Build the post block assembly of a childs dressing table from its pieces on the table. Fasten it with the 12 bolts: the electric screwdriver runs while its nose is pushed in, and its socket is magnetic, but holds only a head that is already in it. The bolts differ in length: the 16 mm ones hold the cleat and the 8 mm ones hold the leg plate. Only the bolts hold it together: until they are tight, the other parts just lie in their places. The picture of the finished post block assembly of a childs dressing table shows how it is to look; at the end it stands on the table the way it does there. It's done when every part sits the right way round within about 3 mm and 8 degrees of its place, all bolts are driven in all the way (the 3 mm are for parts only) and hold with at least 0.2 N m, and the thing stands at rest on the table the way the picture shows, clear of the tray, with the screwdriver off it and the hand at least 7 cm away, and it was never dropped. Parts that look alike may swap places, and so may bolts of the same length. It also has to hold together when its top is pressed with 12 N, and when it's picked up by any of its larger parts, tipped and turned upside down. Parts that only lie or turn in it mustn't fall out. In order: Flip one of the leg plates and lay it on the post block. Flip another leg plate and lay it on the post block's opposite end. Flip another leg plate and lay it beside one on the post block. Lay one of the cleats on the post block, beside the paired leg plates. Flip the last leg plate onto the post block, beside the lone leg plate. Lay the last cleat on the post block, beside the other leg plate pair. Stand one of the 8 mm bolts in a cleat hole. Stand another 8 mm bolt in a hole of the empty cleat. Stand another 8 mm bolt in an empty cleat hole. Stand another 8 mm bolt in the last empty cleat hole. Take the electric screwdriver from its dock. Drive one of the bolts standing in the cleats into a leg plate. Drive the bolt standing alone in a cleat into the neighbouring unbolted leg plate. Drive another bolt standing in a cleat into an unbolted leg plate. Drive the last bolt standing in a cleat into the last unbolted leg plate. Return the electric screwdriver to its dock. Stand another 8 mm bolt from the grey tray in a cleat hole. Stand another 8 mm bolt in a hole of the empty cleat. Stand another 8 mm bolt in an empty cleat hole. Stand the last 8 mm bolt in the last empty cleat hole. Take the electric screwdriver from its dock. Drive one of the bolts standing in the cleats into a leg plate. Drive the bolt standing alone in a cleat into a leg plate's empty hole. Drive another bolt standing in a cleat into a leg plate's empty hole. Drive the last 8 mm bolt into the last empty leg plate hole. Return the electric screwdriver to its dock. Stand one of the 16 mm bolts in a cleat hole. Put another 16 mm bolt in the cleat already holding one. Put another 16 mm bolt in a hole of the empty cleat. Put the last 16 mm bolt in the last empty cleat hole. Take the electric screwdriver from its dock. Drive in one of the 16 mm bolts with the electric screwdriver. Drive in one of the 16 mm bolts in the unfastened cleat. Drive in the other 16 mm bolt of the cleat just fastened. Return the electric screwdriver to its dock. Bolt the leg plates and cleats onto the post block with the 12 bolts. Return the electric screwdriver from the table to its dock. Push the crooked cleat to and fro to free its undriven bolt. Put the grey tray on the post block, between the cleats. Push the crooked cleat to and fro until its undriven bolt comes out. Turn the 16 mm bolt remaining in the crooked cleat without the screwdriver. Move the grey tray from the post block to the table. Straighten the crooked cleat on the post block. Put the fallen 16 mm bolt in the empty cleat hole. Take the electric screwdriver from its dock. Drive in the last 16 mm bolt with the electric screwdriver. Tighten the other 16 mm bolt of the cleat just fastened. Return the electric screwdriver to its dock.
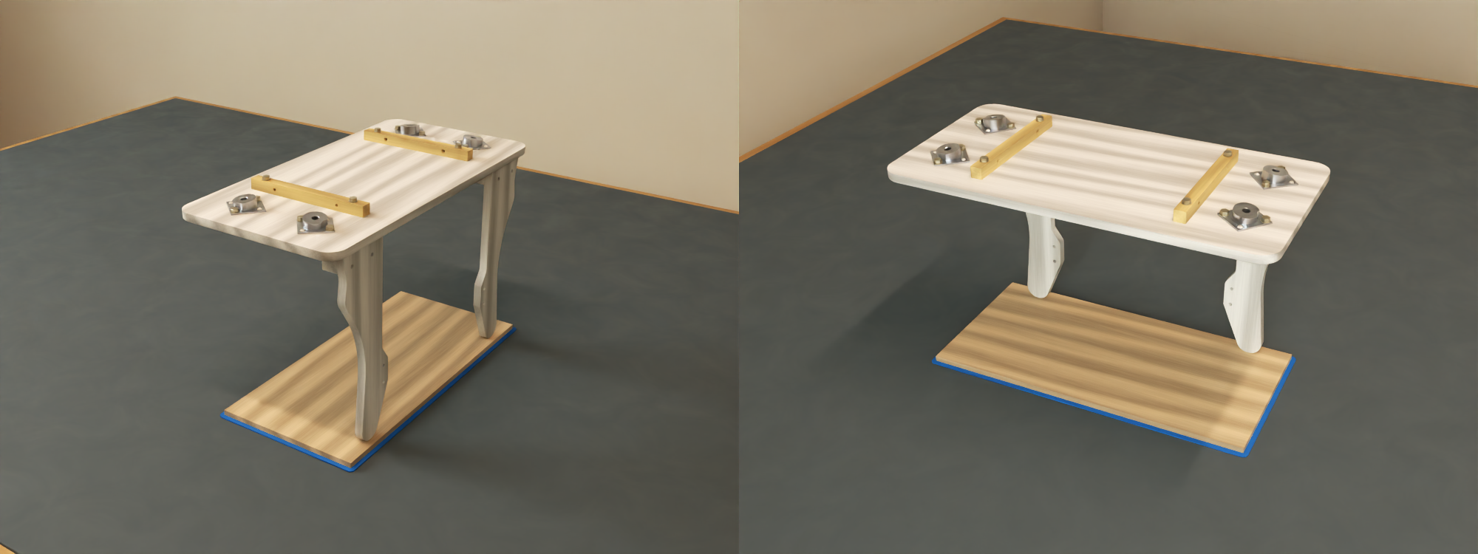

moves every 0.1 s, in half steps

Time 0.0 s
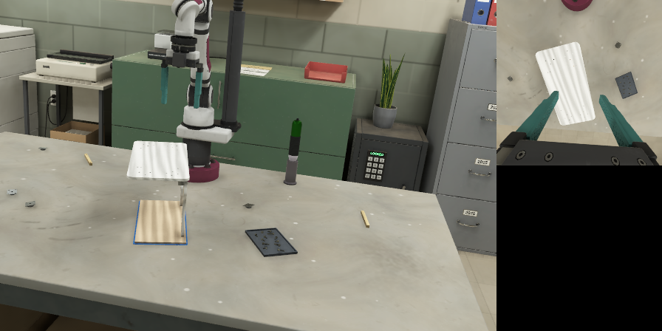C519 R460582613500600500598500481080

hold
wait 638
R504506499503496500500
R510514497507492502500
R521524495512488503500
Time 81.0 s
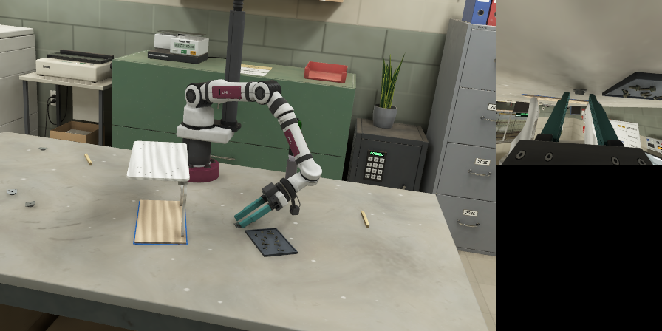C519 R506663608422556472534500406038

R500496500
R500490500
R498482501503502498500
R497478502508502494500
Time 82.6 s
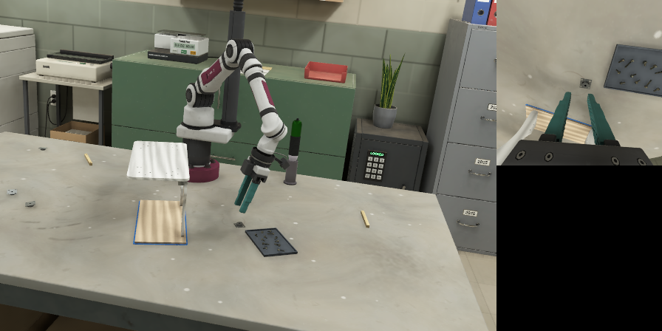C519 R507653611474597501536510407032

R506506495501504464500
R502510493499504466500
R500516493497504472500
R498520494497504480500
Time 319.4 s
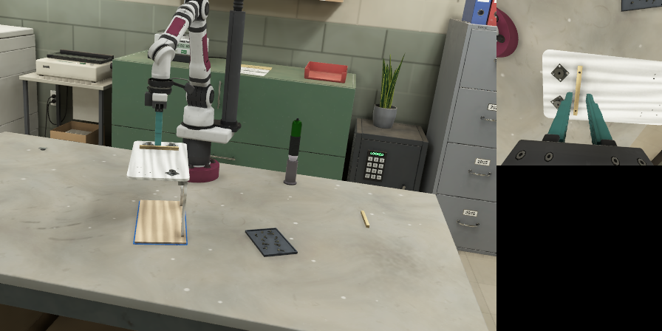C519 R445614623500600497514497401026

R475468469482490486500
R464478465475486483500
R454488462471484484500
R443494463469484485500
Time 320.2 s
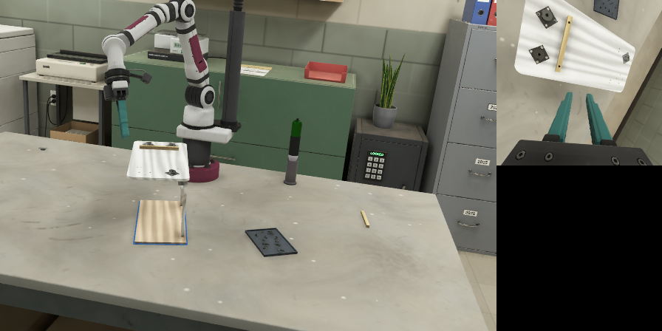C519 R422607610523589460528454416026

R396500497463500510500
R390504507465504513500
R388510513470506517500
R389512522473508520500
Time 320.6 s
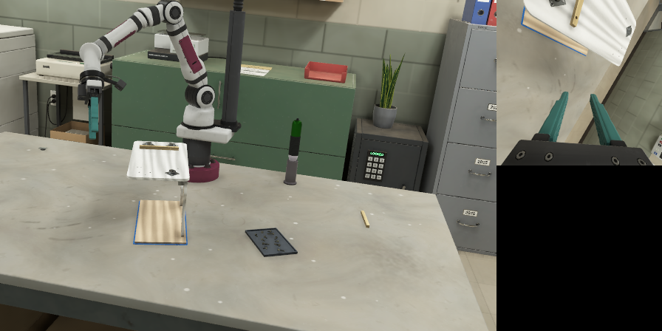C519 R402608610518578441531438428042

R391512531477510522500
R394512541481512524500
R396512547483514525500
R401512554486516525500
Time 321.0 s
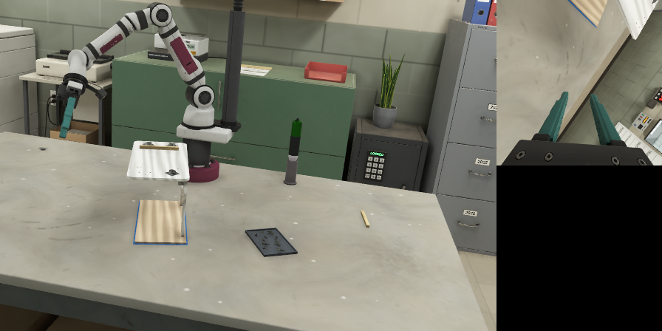C519 R377610618500568426538432437042

R407512559489516526500
R410516564493518525500
R412520570496518525500
R416520578498518524500
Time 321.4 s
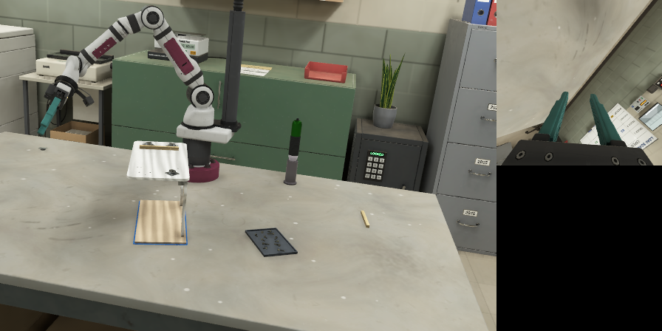C519 R360612629483562423542434438042

R420520584499520523500
R427522586504520522500
R432524590505520521500
R438526591507520520500
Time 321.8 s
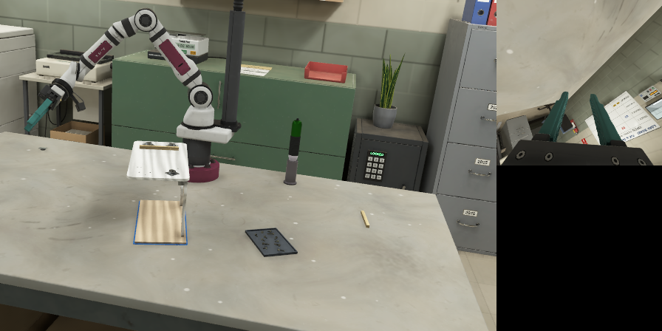C519 R343616646464557426544441433042

R442528596509520518500
R447528599512520519500
R452528603512520516500
R459528605514520515500
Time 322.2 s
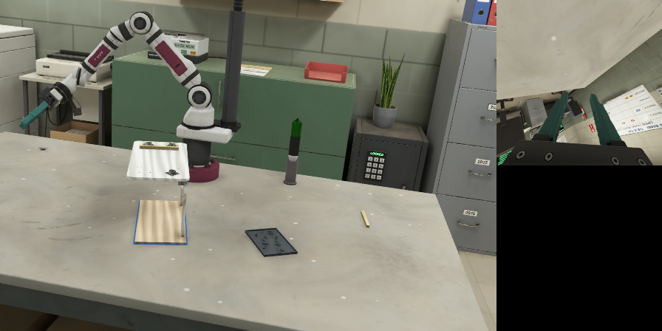C519 R330622669445554436542452423042

R463528607514522515500
R469530605515522514500
R473532605517520510500
R480532607519520508500
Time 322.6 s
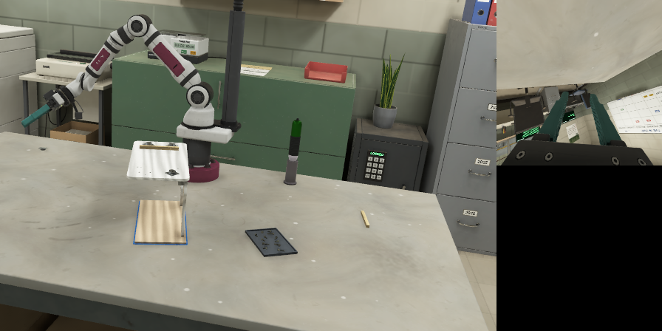C519 R322628691432554450535464414042

R485536611518520507500
R492536610518520507500
R497536610518520504500
R501536609520520503500
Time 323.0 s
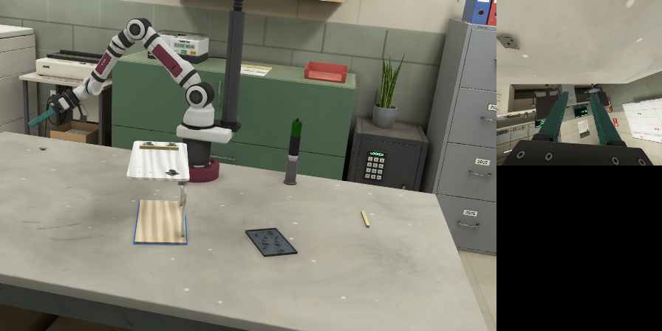C519 R320635714424555466524476406042

R505538608518518501500
R509540600517518500500
R513540588517516500500
R513540565513512498500
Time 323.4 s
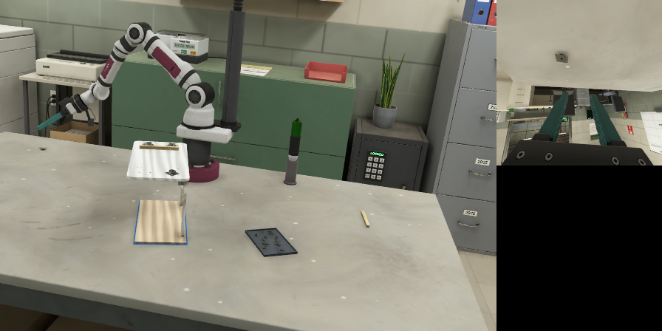C519 R320642733420557481515487402042

R511536544509508498500
R505528524
R502518509502504499500
R500510500502502499500
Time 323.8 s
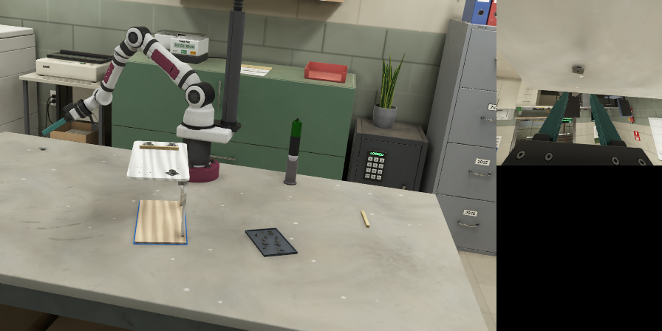C519 R322649741420558488510492401042

hold
hold
hold
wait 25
R500500500500500500495
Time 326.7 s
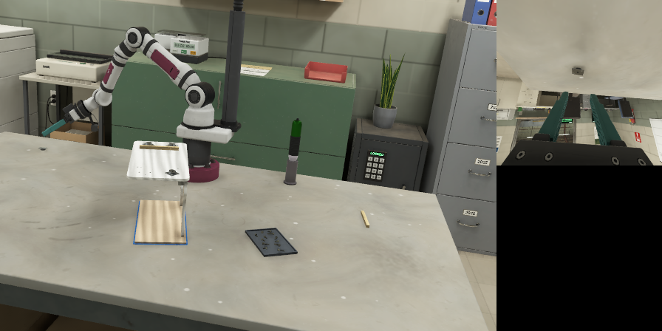C519 R322649741420558488509493401042

R500506500
R498512501
R494522502
R493532500
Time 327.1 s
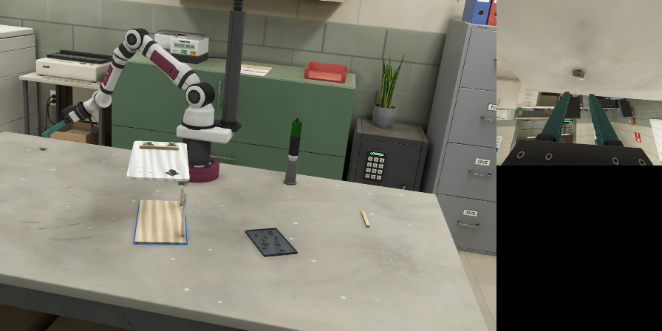C519 R321652741420558488509493401037

R493540500500502500500
R494546502
R495542504
R497532502
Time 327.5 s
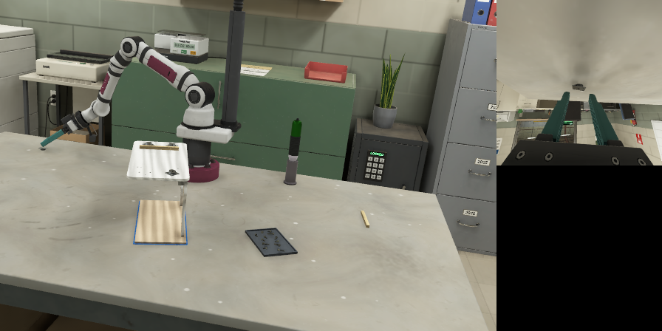C519 R320660742420558489509493401037

R498520501
R499512498
hold
hold
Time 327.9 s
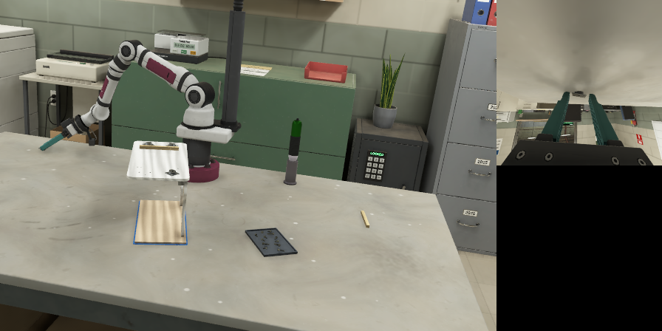C519 R319664742420558489509493401037

R500500500500500500487
hold
hold
hold
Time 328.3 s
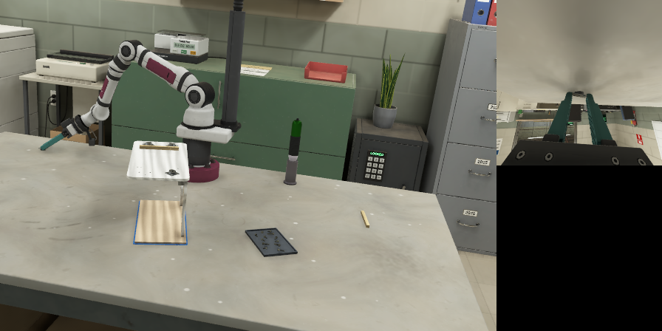C519 R319664742419558489509493401027

R501500502500500500496
hold
R500500500
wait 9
R500496500
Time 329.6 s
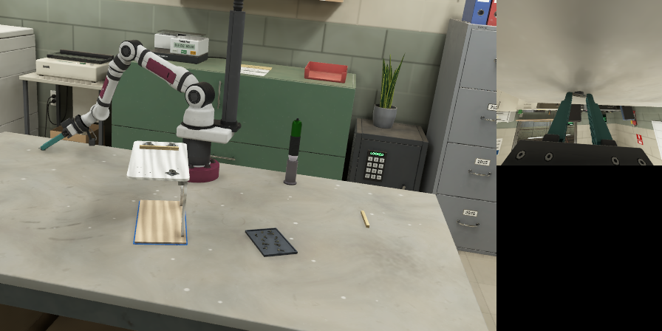C519 R319664742419558489509493401027

R500490500
R499482496497500500500
R496476488493502500500
R494476475486502501500
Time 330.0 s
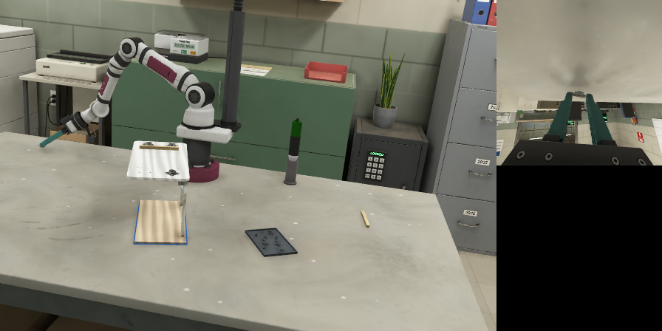C519 R319660741420558488508491401027

R493478463480504500500
R491482452472504499500
R493490440466506498500
R495492436463506497500
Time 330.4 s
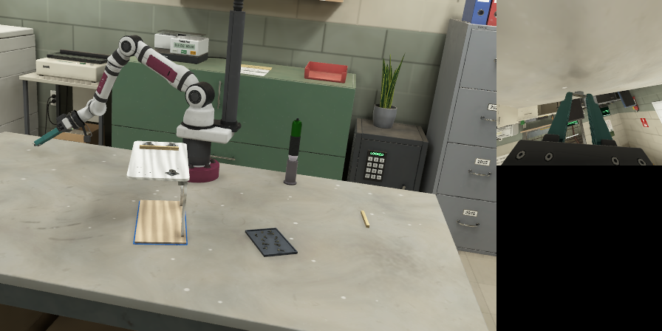C519 R318657729420556479503469405027

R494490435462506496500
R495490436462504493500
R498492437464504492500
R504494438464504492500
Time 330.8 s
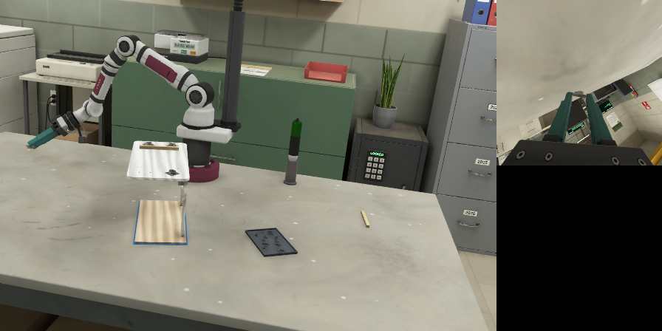C519 R317655716422553468497445416027

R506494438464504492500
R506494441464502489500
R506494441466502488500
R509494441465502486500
